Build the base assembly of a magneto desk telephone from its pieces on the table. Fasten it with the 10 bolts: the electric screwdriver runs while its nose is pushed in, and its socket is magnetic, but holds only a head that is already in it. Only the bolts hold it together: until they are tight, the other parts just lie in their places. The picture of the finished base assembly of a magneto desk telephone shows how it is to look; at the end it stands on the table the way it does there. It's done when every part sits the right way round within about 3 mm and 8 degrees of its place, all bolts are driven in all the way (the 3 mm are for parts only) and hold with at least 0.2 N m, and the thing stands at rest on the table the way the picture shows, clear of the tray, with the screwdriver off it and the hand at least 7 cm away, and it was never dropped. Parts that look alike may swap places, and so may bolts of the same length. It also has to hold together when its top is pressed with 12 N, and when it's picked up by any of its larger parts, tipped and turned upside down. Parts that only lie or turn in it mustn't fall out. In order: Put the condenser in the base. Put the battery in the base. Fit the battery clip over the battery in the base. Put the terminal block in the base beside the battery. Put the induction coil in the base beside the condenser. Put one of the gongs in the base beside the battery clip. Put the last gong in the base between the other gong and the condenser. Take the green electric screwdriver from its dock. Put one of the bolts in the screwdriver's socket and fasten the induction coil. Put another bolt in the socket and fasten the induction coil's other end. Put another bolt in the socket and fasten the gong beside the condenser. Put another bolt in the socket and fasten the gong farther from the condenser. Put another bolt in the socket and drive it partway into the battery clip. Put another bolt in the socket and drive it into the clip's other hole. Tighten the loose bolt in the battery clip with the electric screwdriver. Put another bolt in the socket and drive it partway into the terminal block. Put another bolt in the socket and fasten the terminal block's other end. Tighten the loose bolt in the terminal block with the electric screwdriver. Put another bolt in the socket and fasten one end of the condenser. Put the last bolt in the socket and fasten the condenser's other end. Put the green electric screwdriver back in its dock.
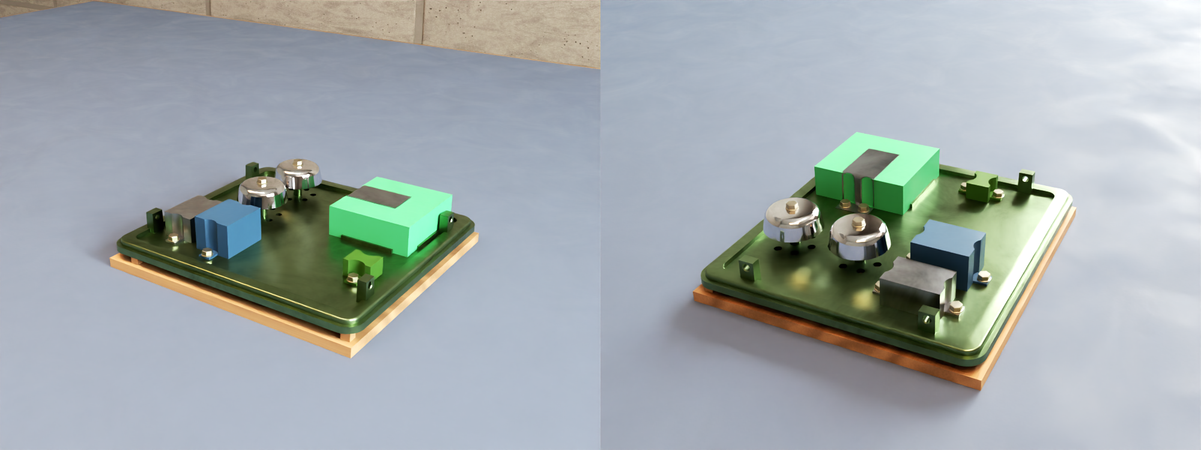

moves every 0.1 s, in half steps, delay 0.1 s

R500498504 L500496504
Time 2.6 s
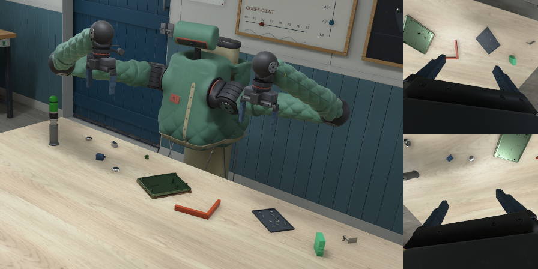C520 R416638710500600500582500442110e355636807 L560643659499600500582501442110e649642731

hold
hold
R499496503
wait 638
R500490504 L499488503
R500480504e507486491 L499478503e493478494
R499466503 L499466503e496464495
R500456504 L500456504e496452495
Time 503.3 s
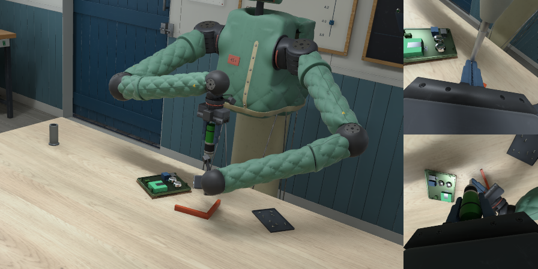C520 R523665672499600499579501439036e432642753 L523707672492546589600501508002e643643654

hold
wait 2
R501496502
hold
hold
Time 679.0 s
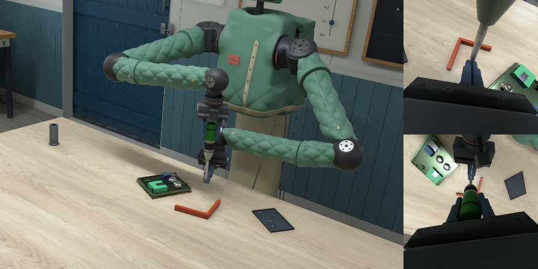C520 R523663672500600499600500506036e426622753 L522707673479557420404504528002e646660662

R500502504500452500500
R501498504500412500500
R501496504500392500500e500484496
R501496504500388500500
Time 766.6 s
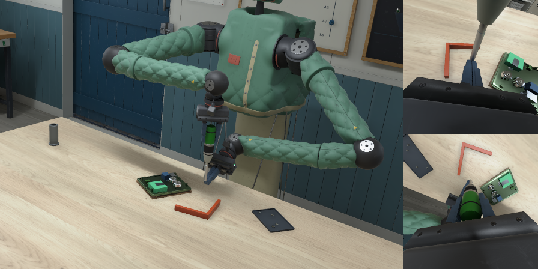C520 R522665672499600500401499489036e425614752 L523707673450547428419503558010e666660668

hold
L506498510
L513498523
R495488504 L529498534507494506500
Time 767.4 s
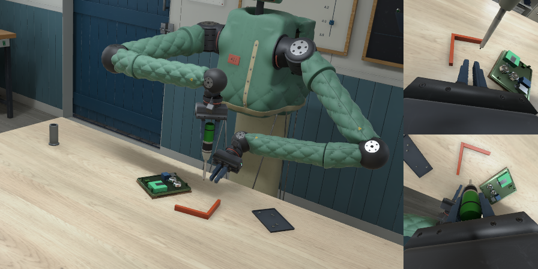C520 R519663673499600500401499489036e423613754 L531708679450550429415488551011e673660672

R400514540500508500500 L527504482542466535503
R401510542500508500500 L529506480541466533500
R402506541501508502500e448502570 L532504478541466533500e539478512
R412508538501508502500 L536504477541464533495
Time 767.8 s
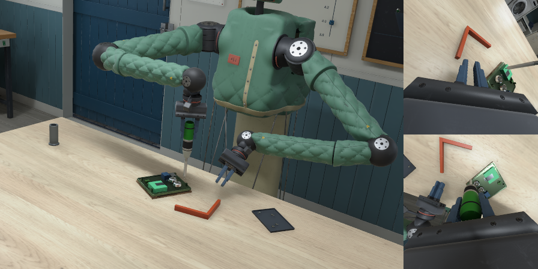C520 R500666680500600500400500495036e411615769 L536709676453559435413455522014e682659676

R429512528500506500500 L532502478541464533500
R455518518 L529504480541462531500
R478518511 L530502477540460529500
R494510507 L531502481539460527500
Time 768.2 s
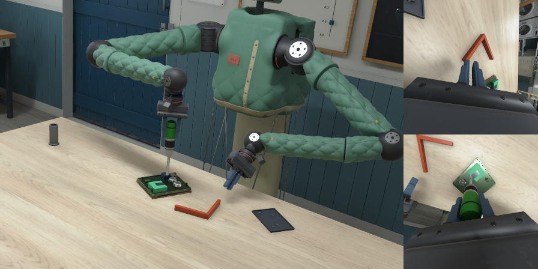C520 R485670686499600500400499499036e403616781 L543710670454567441426435484008e691654680

R500502504 L534500482539458527500
L533502485538456526500
L531502485538456526500
L528502484538456526500
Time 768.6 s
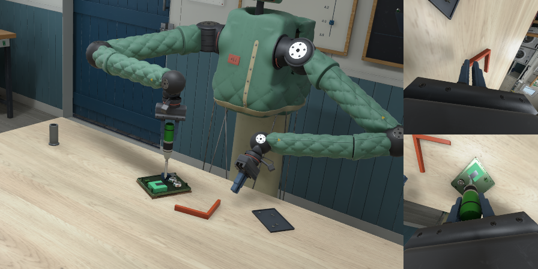C520 R484672686499600500400499499036e402617782 L550711666457574448450432446008e697650683

L529502482538456524500
L531504481537456522500e517478504
L531504481536454520500
L531502481536450520500
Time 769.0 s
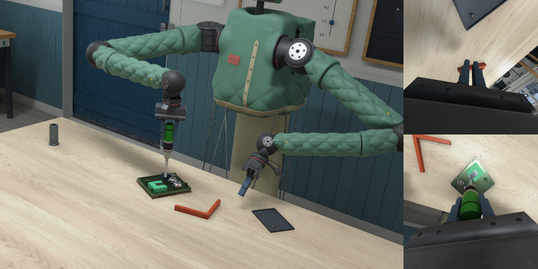C520 R484672686499600500400499499036e402617782 L556712662459580455483445418008e702646685

L532500483537450517500
L530500484535450516500
L532502483535450516500
L532504483535448516500
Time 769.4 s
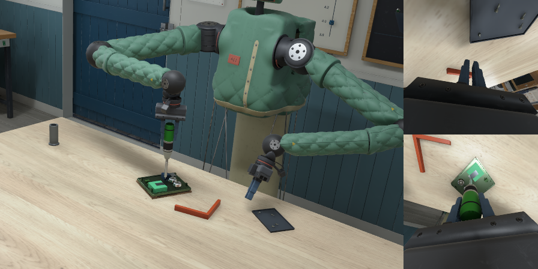C520 R484672686499600500400499499036e402617782 L563713658463585463521468407008e706642686

L531504481534450514500
L528512484528454510500
L523522488523462508500
L513526495515476505500
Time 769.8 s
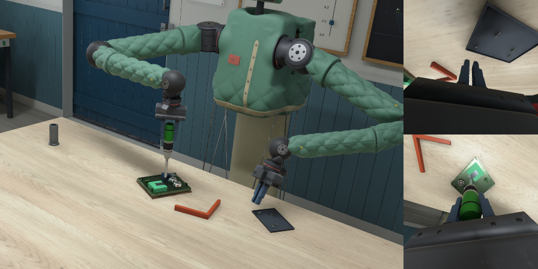C520 R484672686499600500400499499036e402617782 L569715653466589471555494417008e709638688

L504524500
L499514503502498499500
L500504504500500500500
hold
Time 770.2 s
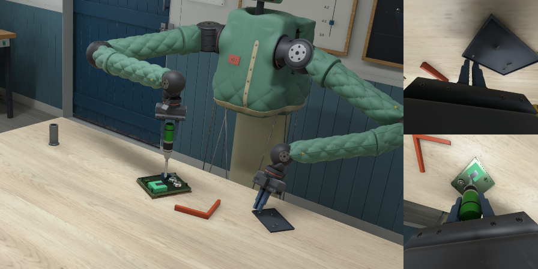C520 R484672686499600500400499499036e402617782 L571721653467591473564501423008e709640689

hold
hold
L501498502
hold
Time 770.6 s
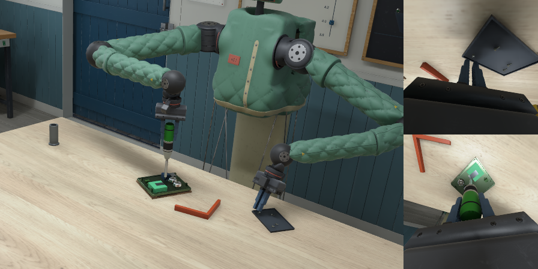C520 R484672686499600500400499499036e402617782 L571721653467590473564501423008e710640689

hold
hold
hold
hold
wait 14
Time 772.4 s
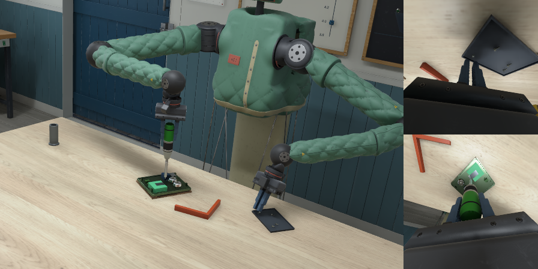C520 R484672686499600500400499499036e402617782 L571721653467590473564501423008e710640689

hold
hold
hold
hold
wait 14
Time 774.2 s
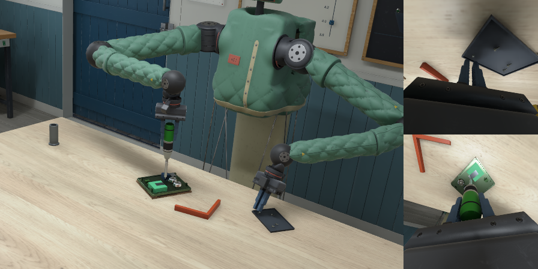C520 R484672686499600500400499499036e402617782 L571721653467590473564501423008e710640689

hold
hold
hold
hold
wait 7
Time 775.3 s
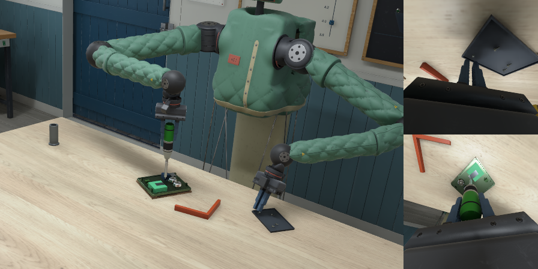C520 R484672686499600500400499499036e402617782 L571721653467590473564501423008e710640689

hold
hold
hold
hold
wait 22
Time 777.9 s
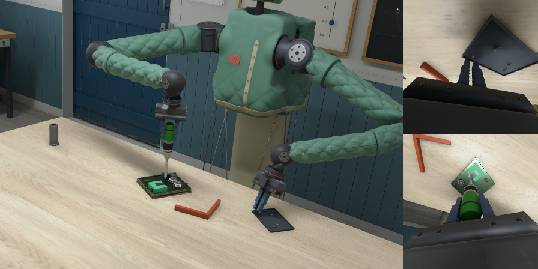C520 R484672686499600500400499499036e402617782 L571721653467590473564501423008e710640689

hold
hold
hold
hold
hold
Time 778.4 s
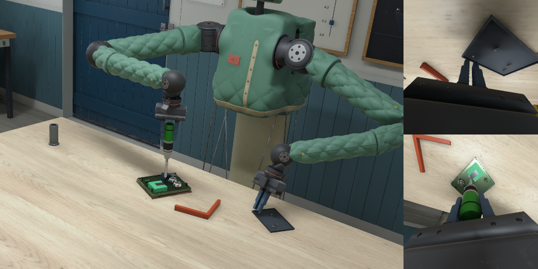C520 R484672686499600500400499499036e402617782 L571721653467590473564501423008e710640689

hold
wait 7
R499498503
R499508503
R499518503
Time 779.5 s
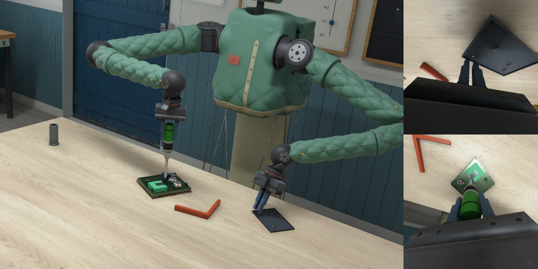C520 R484672686499600500400499499036e402617782 L571721653467590473564501423008e710640689

R498526505e505512496
R500524506
R500518506
R501512504
